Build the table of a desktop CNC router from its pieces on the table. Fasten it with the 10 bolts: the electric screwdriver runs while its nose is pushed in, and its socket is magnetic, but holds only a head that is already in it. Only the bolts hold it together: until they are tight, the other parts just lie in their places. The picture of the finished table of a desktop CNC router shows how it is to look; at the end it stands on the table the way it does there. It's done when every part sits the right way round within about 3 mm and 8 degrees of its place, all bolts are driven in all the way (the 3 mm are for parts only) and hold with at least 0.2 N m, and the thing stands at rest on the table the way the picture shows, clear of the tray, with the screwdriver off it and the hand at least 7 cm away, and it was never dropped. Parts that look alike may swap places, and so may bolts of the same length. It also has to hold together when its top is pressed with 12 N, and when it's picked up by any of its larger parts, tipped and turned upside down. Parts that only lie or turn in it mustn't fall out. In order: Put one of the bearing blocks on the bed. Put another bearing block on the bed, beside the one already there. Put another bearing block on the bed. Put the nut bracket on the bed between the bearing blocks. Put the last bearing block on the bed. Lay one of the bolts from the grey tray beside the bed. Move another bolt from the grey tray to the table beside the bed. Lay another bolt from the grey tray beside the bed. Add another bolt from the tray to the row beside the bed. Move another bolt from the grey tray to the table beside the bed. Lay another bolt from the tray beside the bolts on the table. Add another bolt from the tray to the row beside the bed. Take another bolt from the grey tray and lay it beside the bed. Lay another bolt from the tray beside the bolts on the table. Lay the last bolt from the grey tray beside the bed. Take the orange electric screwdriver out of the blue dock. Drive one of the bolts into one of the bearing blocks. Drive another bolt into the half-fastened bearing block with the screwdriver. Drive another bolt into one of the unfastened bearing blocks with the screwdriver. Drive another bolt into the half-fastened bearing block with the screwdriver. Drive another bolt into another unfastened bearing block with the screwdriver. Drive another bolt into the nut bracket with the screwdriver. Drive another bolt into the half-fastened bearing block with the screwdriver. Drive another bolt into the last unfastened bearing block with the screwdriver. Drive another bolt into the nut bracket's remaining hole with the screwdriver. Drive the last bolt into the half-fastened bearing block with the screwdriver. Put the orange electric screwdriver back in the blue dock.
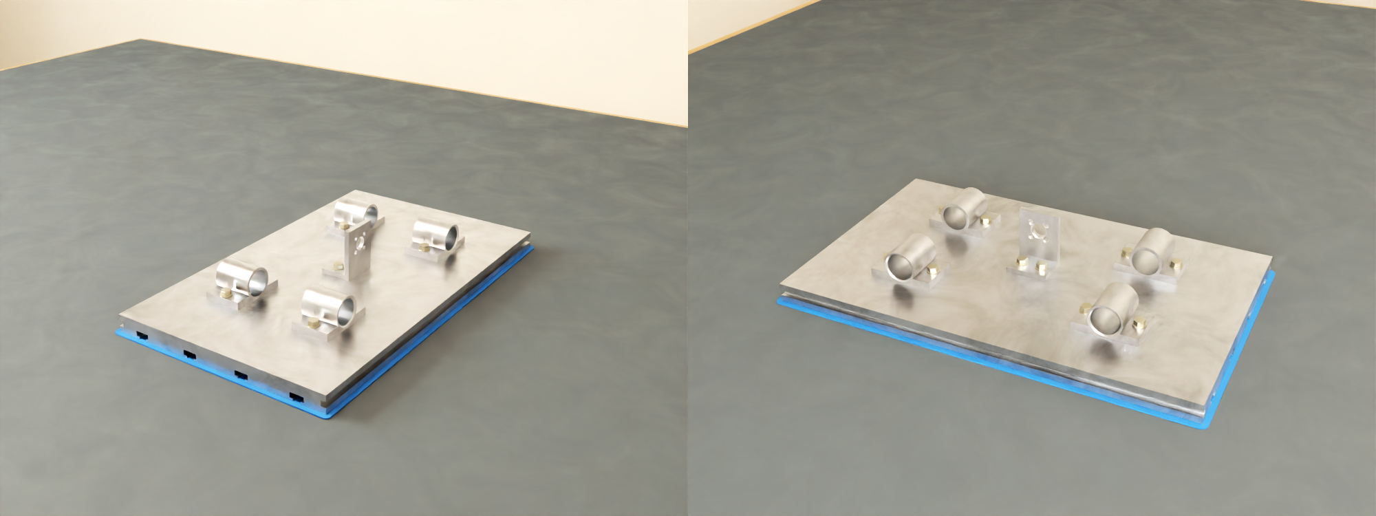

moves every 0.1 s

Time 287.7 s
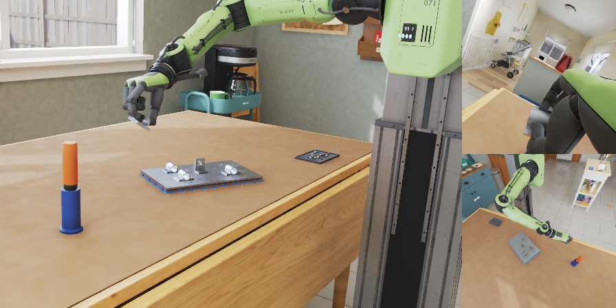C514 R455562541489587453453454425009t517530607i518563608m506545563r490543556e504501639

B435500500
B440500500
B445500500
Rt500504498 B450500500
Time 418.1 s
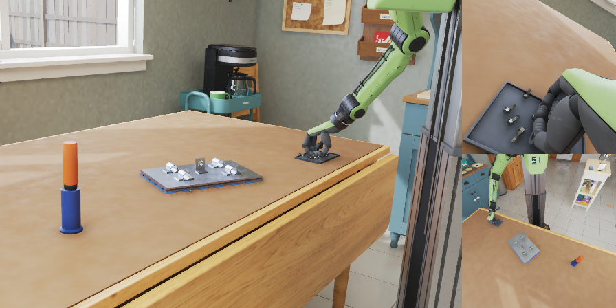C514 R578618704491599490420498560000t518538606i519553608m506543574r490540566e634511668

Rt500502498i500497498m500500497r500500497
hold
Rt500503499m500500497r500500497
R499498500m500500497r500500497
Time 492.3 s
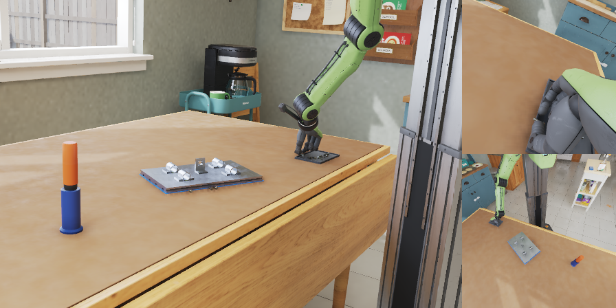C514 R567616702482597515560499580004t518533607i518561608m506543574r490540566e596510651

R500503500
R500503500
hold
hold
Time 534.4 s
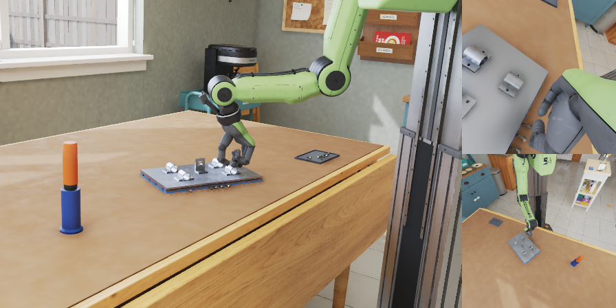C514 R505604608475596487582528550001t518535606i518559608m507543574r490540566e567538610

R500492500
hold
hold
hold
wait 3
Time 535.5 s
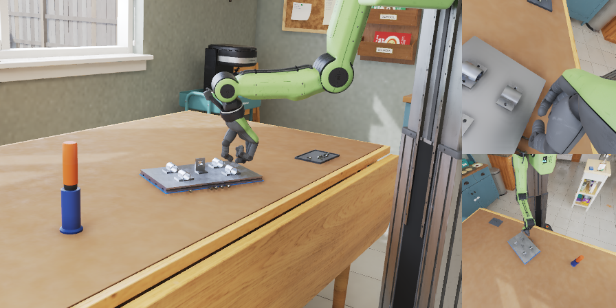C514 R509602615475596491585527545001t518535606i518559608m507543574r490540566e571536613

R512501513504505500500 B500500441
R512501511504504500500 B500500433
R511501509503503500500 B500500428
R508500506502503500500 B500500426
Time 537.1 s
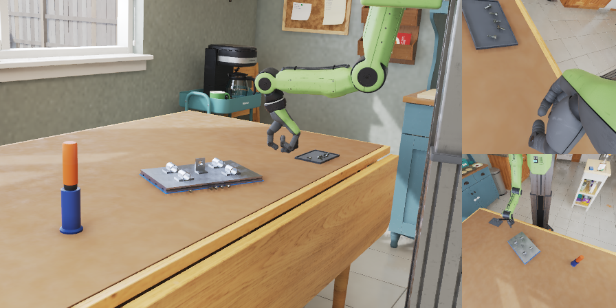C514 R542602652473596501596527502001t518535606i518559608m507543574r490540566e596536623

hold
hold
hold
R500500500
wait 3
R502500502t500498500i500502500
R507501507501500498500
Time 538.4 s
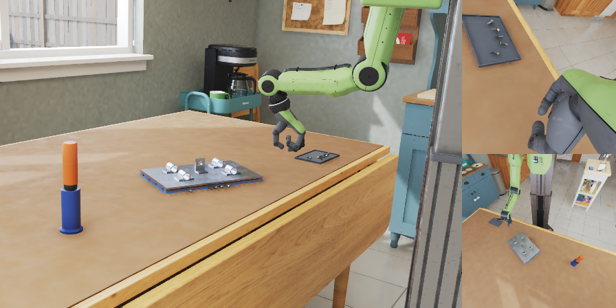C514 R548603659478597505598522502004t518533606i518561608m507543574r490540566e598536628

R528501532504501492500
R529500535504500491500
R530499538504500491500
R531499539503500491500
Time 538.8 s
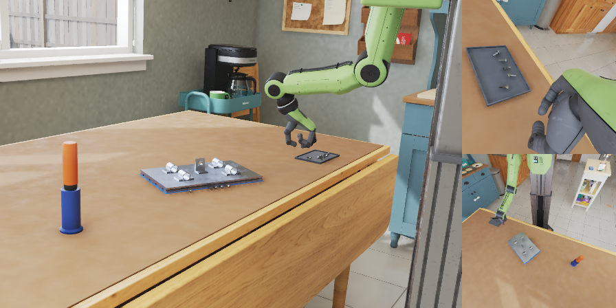C514 R561604676492599511600508503004t518533606i518561608m507543574r490540566e601533637

R530499539502499491500
R528501537500497492500
R526506533500496494500
R525513526501496498500
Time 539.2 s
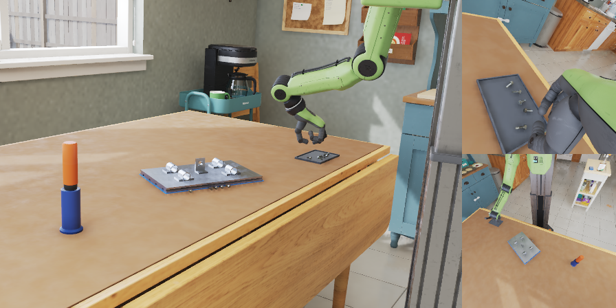C514 R573605692502599513600497506004t518533606i518561608m507543574r490540566e601529645

R524518518503497500500
R523517513504499502500
R521513511505500502500
R519508509505500502500
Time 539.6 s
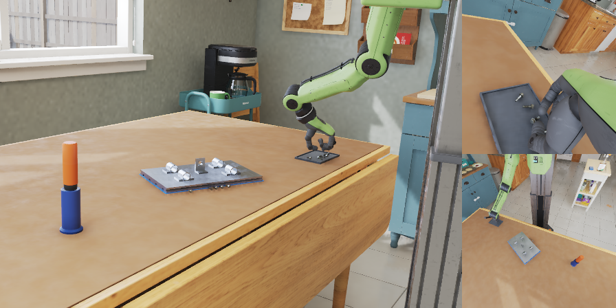C514 R582612699500598518600498509004t518533606i518561608m507543574r490540566e605528647

R515505507504500502500
R508502503503500501500
R502500501
hold
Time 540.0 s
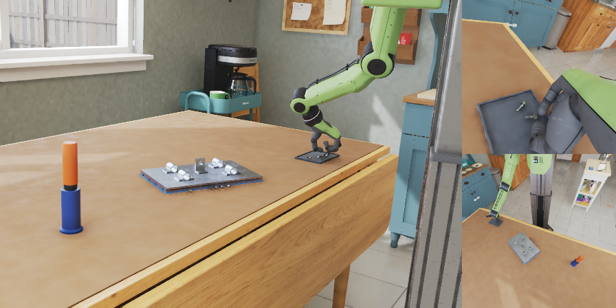C514 R586614701499598522600499509004t518533606i518561608m507543574r490540566e608528647

hold
hold
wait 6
R501501500
R503503504
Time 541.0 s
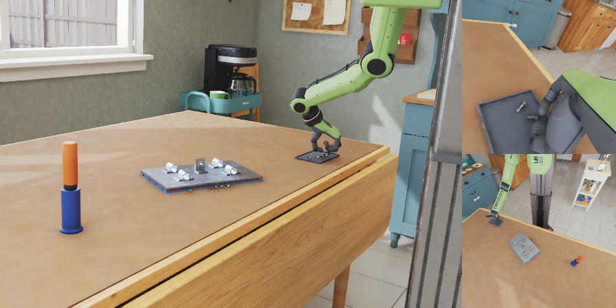C514 R586614702499598522600499509004t518533606i518561608m507543574r490540566e608528648

R505506508
R505507508
R503507505499500500500
R501506502
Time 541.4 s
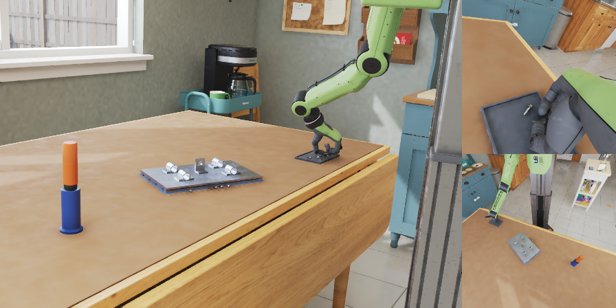C514 R588617705499598521600499509004t518533606i518561608m507543574r490540566e605527649

R500505500
R500503500500500501500
R500503500
hold
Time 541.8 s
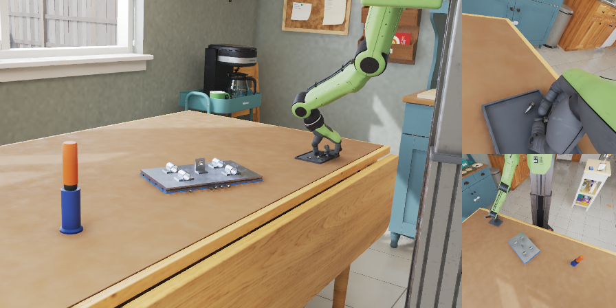C514 R588618705498598521600500509003t518533606i518560608m507543574r490540566e604527649

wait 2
Ri499500500
hold
Ri499501500
Rt500505500i500496500
hold
Ri501496500
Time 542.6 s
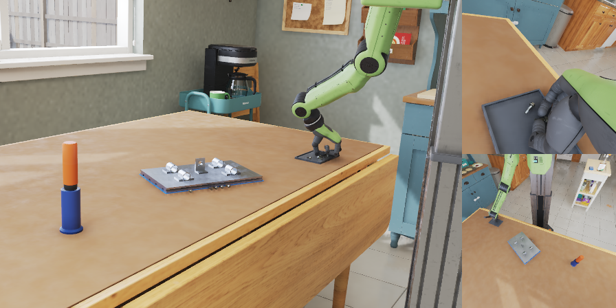C514 R588618705498598521600500509000t518535606i518558608m507543574r490540566e603527649

Ri501496500
R500501500i501496501
Rt500501501i500496501
Rt500499501i500501501
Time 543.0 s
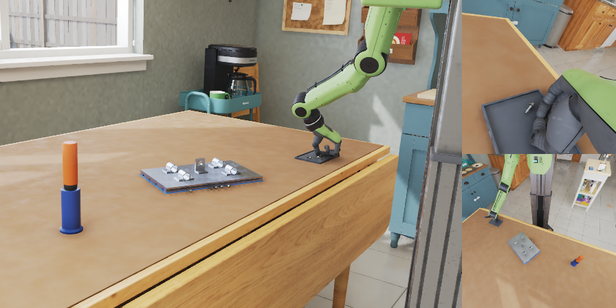C514 R588618705498598521600500508000t518538606i519553608m507543574r490540566e603527649

Rt500500499i500499499m500500499
Rt500502498i500498498m500500497r500500497
hold
Rt500503499i500497499m500500497r500500497
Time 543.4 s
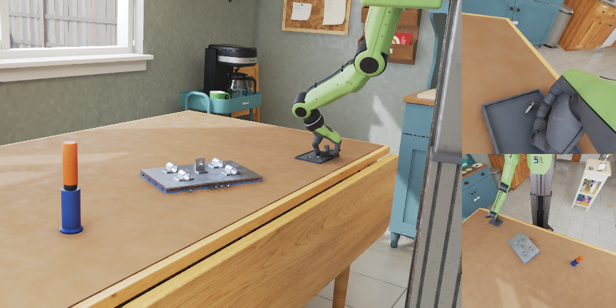C514 R588618705498598521600500508000t518538605i519553607m507543572r490540564e603527649

R500498499m500500497r500500497
R500495499500500499500m500500497r500500497
R501492500501500499500t501504499i501497499m500500497r500500497
R501491500501500499500i501496498m500500497r500500497
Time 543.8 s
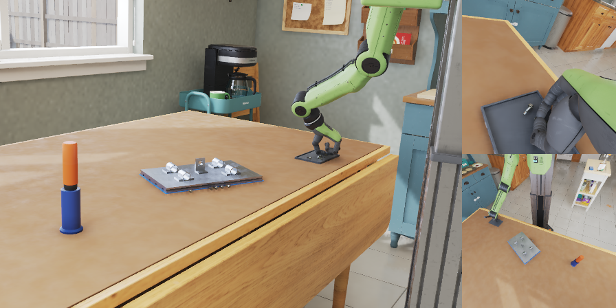C514 R588616705499598521600500509000t518539606i519553607m507543569r490540560e605527649

R501494500m500500497
Rt500504498m500500497r500501498
R500499500500500500500m500500497r500501498
Rm500501498
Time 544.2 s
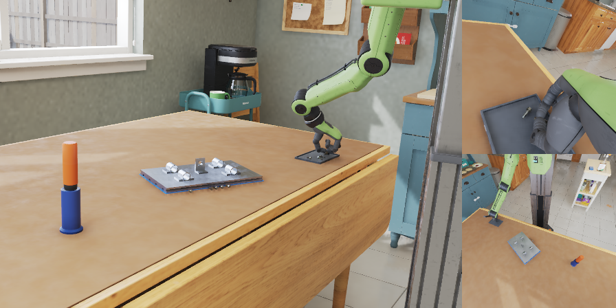C514 R588615705499598522600499509000t518539606i519553608m507544565r490541557e606527649

Rm500501498r500501499
hold
Rm500501499r499501499
Rr499501499
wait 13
R496499499500500501500
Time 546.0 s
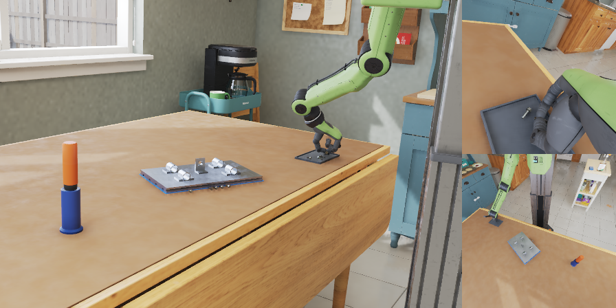C514 R588615705499598522600499509000t518539606i519553608m507545563r489543556e606527649

R492497497500499502500
R487494494501498503500
R484492491501498503500
R480491488501498504500
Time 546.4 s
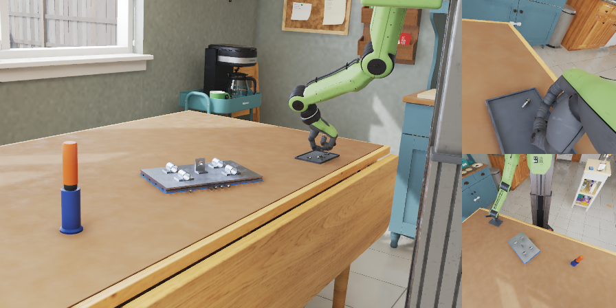C514 R582612702495597523599503511000t518539606i519553608m507545563r489543556e608528648

R476489486501498505500t501504498
R472486484501497506500
R471484481500497507500
R470481478501497508500
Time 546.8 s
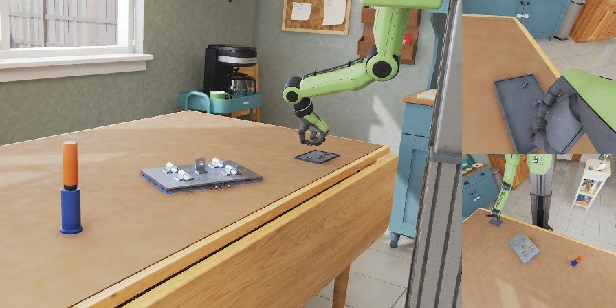C514 R570605694484596523598512515000t518539606i519553608m507545563r489543556e611529644

R469476476501496509500
R472474473500496509500
R475473472500497509500
R479473472500498509500
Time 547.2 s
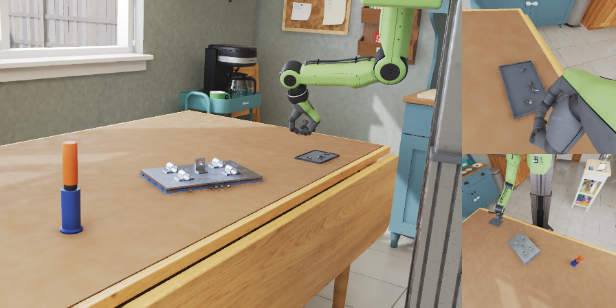C514 R559594682470593522595525520000t518539606i519553608m507545563r489543556e615531639

R483472474500498508500
R487473476500498507500
R488475478500499507500
R491479481500499506500
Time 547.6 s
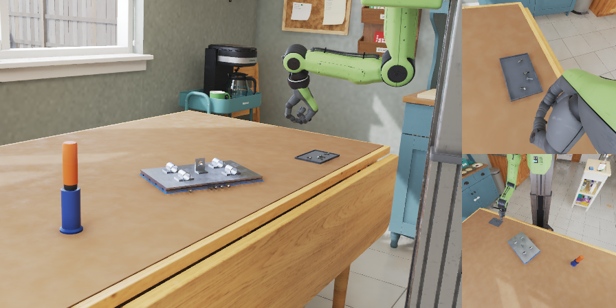C514 R553582672460589521591536522000t518539606i519553608m507545563r489543556e618532635

R493481484500499505500
R495483486500499504500
R497485487500499504500
R498491491
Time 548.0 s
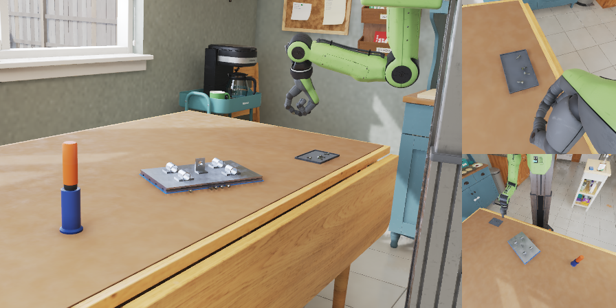C514 R552575666454586520588541523000t518539606i519553608m507545563r489543556e621532632

R499497496
R499500499500500500500
R500500500
hold
hold
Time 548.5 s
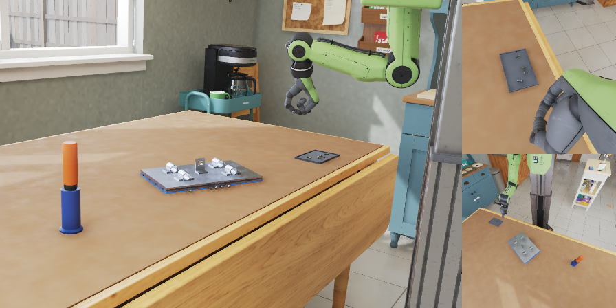C514 R552575666454586520588542523000t518539606i519553608m507545563r489543556e621532632

R499500499 B500500506
R495500499499498500500 B500500518
R488499497498496501500 B500500533
R483498494497495501500 B500500546
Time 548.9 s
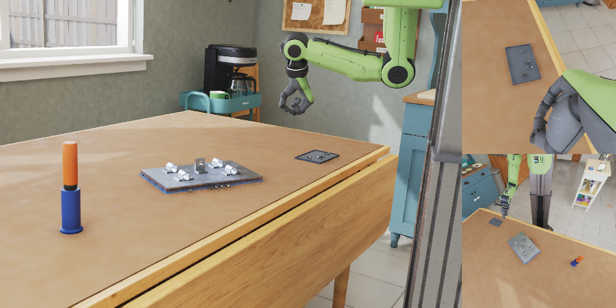C514 R544575662452586515586543529000t518539606i519553608m507545563r489543556e616533632

R482498493497494501500 B500500557
R484499492497494501500 B500500566
R487499492498495501500 B500500572
R491499494498496501500 B500500575
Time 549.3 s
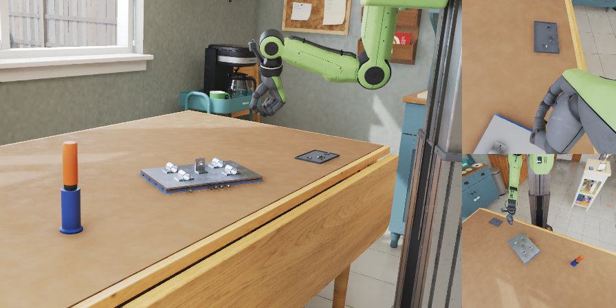C514 R523574647450586500576545547000t518539606i519553608m507545563r489543556e598534630

R494499496 B500500573
Rt500504498 B500500569
R502500501500501500500 B500500562
R506501505501502500500 B500500552
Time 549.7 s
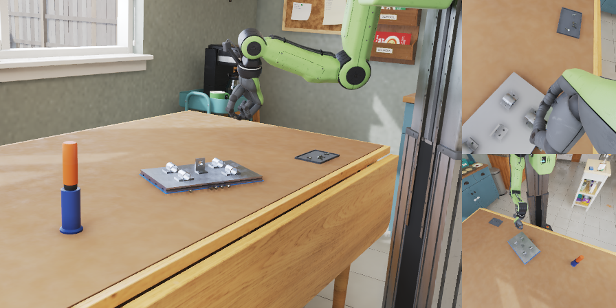C514 R504574624451586486562546564000t518539606i519553608m507545563r489543556e583535626

R508501508502503500500 B500500540
R510500511503505500500 B500500526
R512501514503506500500 B500500512
R513502515503506500500
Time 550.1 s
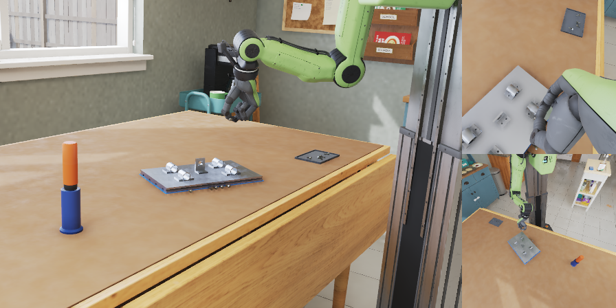C514 R503574620451587488561543567000t518539606i519553608m507545563r489543556e580534627

R511501512503505501500
R508500508502504500500
R504500504501502500500
hold
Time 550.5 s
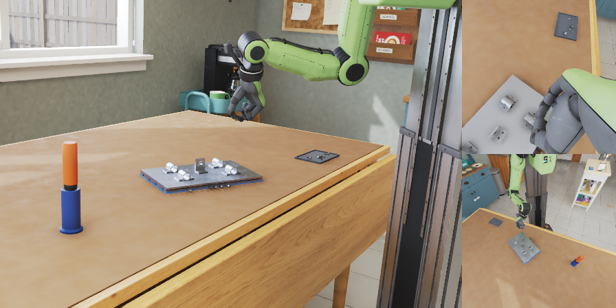C514 R507575624450587494564542565000t518539606i519553608m507545563r489543556e583532630

hold
hold
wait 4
Ri501495497
R499501500
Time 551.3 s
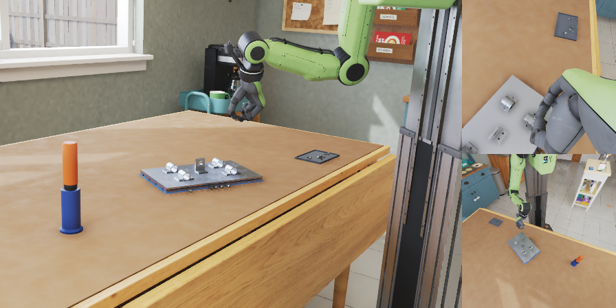C514 R507575624450586494564542565000t518539606i520553608m507545563r489543556e583532630

R496506498499501499500
R492513496498502499500
R492520494497502498500
R495525491497503496500
